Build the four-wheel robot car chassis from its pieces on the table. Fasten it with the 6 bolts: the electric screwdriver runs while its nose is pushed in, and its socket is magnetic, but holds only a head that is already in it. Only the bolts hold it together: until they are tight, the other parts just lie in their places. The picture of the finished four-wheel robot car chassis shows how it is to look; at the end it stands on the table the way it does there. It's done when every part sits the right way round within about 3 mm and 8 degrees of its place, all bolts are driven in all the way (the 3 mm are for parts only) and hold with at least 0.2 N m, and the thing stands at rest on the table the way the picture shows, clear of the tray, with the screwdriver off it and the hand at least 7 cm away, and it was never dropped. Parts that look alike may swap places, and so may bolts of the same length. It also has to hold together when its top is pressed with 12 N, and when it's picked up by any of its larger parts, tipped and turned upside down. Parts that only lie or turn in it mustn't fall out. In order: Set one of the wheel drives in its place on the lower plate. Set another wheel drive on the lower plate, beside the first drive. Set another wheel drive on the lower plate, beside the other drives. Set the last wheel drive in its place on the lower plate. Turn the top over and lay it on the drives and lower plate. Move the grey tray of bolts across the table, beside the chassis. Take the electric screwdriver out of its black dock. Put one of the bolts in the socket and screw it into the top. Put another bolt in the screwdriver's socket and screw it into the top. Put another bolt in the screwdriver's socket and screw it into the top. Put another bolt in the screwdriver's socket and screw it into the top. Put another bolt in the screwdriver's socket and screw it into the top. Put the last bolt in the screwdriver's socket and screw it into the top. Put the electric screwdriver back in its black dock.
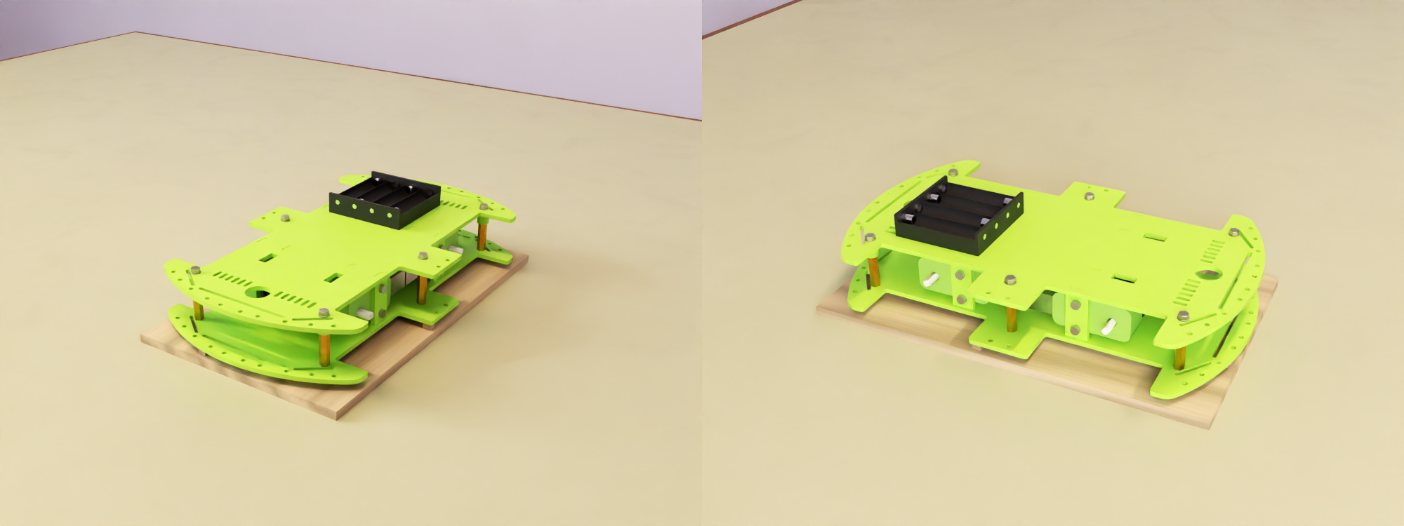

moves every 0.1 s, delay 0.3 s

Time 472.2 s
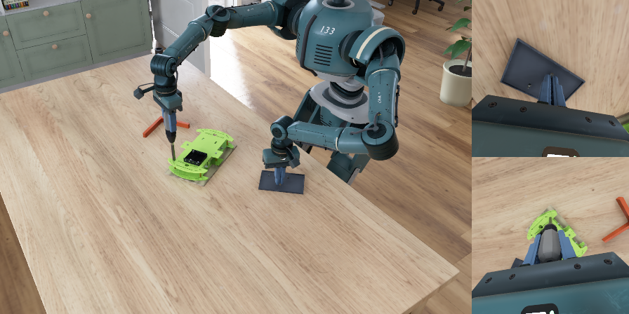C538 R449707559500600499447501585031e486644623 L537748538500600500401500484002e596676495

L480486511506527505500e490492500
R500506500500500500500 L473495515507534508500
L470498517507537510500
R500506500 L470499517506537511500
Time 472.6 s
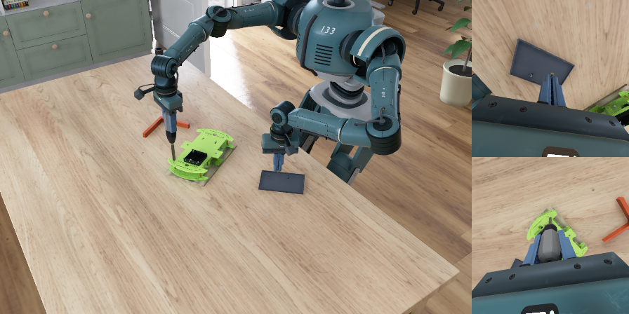C538 R449708559500600499447500585031e487644623 L534735539497600504400497502002e596670493

L471499516505535512500
R500507500 L471499516504535513500
R500508500 L471498515503535515500
L471499514502534516500
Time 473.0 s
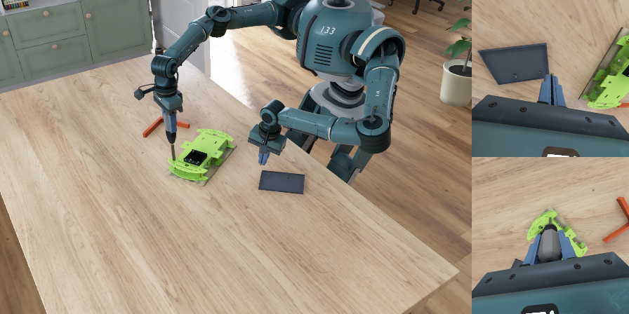C538 R449708559500600499447501585031e486644623 L522734547489598518416481552002e590670495

R501507500 L470499514502534517500e486503506
R501508501 L470499514501533517500
L471498514500533519500
L472498515500532520500
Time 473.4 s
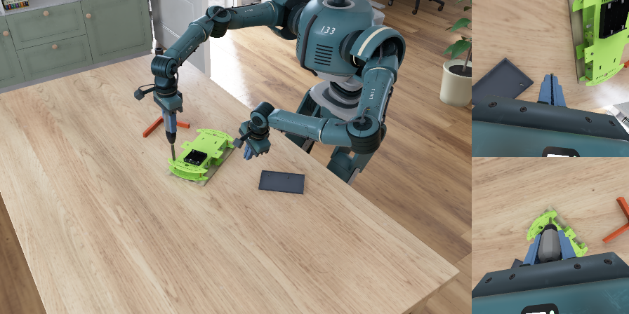C538 R449708559500600499446501584031e487644623 L510733553480593530458464583002e585673497

R500507501 L472499515499532521500
L471498514498531522500
L472498513497530523500
R500507501 L472499514497529524500
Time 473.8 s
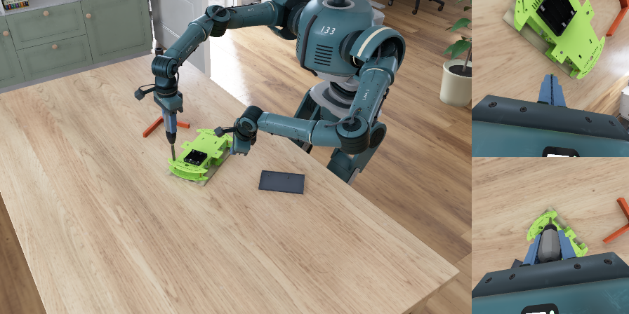C538 R449709559499600499446501584032e486644624 L498732560473586542512459591002e579675501

L472500514496528525500
L471500515496528526500
R500508501 L476506512496523522500
L484514508497515516500
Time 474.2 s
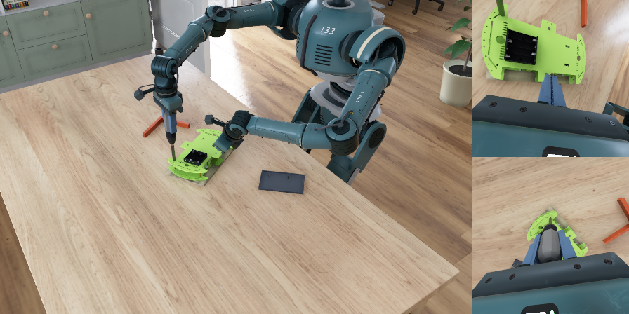C538 R449709559499600498446501584032e486644623 L486732566466577553561475575002e573680506

L492518503498508509500
R501507501 L497517501
L499512500
L500508499
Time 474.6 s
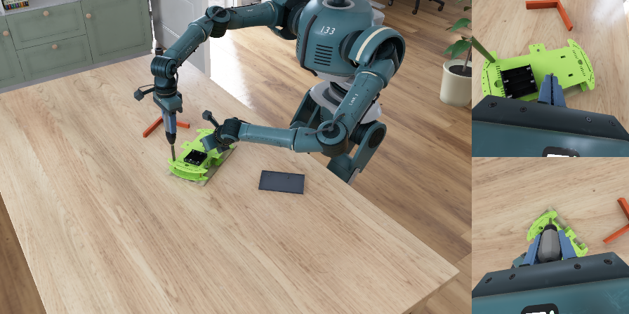C538 R449709559499600498446501584032e486644623 L477736571461569561584499555002e569687512

hold
R501507501
hold
hold
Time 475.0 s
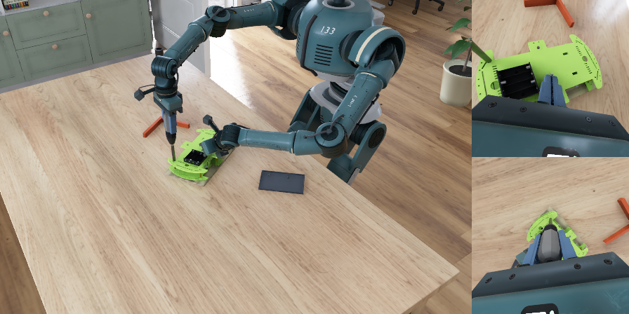C538 R449709559499600498446501584032e486644623 L477739571461569561584500554002e568689514

hold
hold
hold
hold
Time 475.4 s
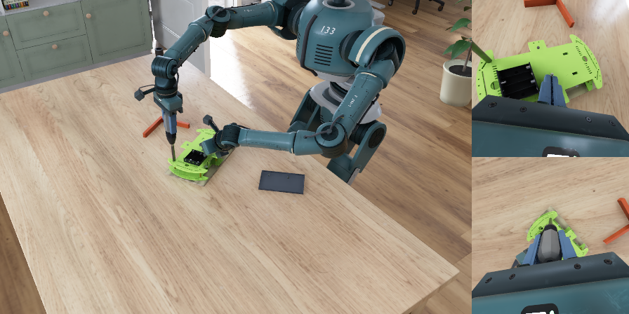C538 R449709558499600498446501584033e486644623 L477739571461569561584500554002e568689514

hold
hold
R501504501
R500503501
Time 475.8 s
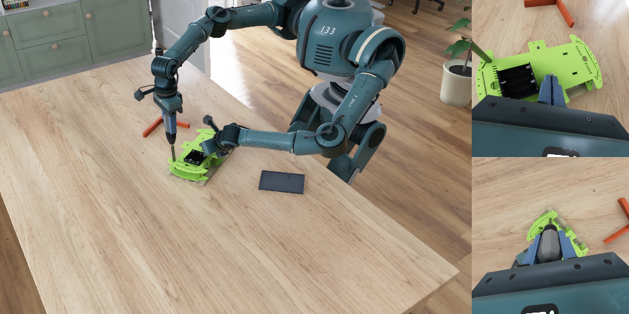C538 R449709559499600498446501584033e486645623 L477739571461569561584500554002e568689514

hold
hold
hold
hold
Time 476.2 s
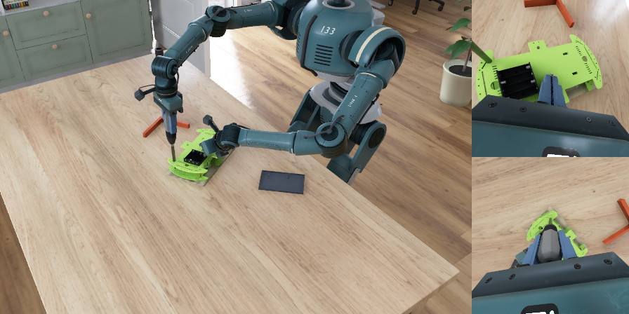C538 R449709558499600498446501584033e486644623 L477739571461569561584500554002e568689514

R501506501
hold
hold
hold
